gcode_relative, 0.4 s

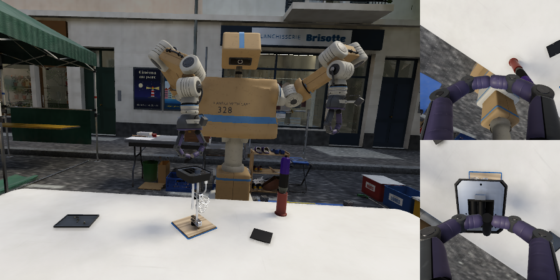R 472 -180 243, 7 6 -100, 63 -78 0, 9, tips 0 -17 130, 0 9 131. L 350 339 332, 0 0 -100, 63 -78 0, 0, tips 0 7 129, 0 -6 129. Base. Camera 1162 -93 409, -99 -3 -14, -4 100 4

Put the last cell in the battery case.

T1 G91 G1 X2.5 Y0.7 Z-14.9 A-1.6 B2.0 C0.4 S0.0
